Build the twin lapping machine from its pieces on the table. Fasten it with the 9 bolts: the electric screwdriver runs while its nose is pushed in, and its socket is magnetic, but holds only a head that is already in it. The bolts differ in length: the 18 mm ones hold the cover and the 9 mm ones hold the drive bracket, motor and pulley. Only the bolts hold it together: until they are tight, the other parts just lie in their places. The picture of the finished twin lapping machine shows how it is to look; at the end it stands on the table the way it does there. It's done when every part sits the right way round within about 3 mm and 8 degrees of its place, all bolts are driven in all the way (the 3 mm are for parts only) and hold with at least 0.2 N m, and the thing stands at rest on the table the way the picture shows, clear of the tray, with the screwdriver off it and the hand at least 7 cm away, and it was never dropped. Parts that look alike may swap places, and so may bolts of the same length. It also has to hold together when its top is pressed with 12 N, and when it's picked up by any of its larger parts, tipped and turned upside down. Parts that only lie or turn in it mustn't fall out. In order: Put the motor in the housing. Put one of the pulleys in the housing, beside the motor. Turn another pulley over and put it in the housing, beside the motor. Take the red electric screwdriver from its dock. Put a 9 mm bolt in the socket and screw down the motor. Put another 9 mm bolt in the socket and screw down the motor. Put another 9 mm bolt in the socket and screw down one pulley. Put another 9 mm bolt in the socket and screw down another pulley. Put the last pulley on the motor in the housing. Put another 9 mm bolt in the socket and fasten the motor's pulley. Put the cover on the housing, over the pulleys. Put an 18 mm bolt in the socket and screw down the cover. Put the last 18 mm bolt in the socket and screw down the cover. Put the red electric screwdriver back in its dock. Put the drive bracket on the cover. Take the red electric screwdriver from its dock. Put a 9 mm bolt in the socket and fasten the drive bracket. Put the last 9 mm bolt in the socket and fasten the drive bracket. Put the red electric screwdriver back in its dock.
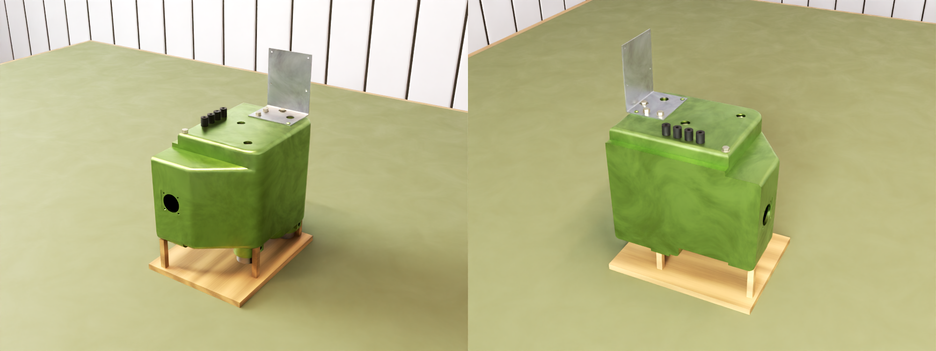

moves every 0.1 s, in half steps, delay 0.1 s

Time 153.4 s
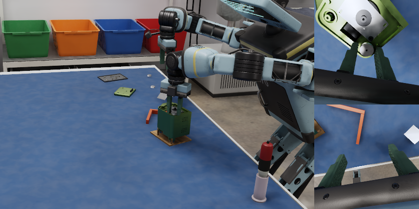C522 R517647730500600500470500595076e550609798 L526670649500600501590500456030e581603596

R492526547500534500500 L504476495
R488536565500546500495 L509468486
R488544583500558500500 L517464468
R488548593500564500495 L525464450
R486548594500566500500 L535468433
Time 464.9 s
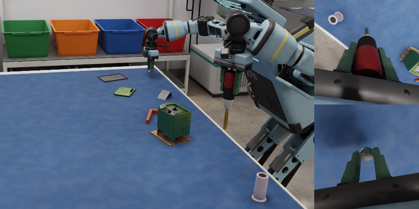C522 R502692854502600500543499409023e576622850 L563618574500600500425500567036e633597575

R512484397495474496500
R512484397496474498500
R512486397496474498500
R514486396493472497500
R516486395493472497500
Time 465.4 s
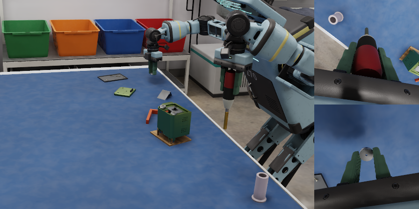C522 R505688826504600497564496423023e576621850 L564618574500600500425500567036e633597575

R517486397494474499500
R517482397494474499500
R517480394494474499500e464500481
R516478395494474499500
R514480396494472499500
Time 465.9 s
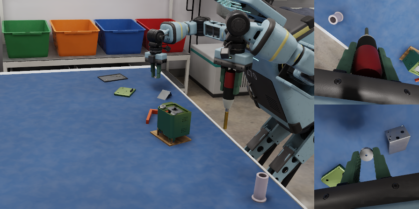C522 R509683796506600494581492442023e569622846 L563618574499600500425500567036e633597575

R514482396494472499500e449500467
R512482397494474499500
R512484397493474500500
R512486397493474500500
R511484399493474500500
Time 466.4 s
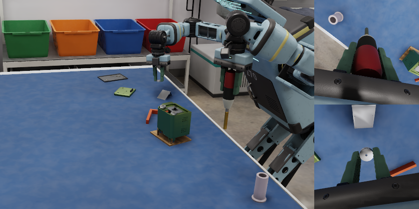C522 R513678768508599490593489466023e555622837 L563618574499600500425500567036e633597575

R512482397493474500500e445496441
R514480396494474502500
R514480396494474502500
R515482398493474500500
R516484399493474500500
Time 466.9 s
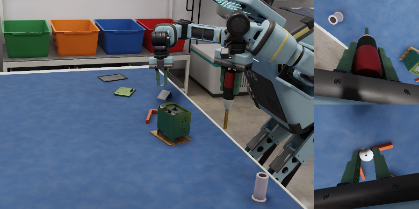C522 R516673739510599487599489491023e540622820 L564618574499600500425500567036e632597575

R517482401492474503500e462494424
R517482401492474503500
R514482399492474503500
R514482396492474503500
R516482395492474503500
